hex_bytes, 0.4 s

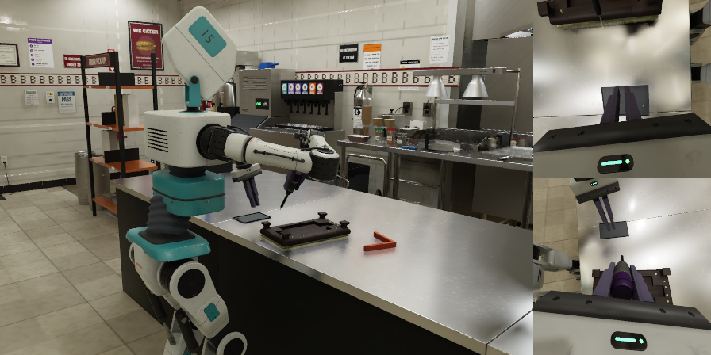R 97 390 1723, -28 79 55, 93 8 36, 33. L -50 508 1903, 26 96 -4, -76 18 -62, 12. Base. Camera 588, 0 20 98, 100 0 0

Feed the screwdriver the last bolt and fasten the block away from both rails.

7D45C977A67A415AEDFF74D99D88C5492647925E8D800800800
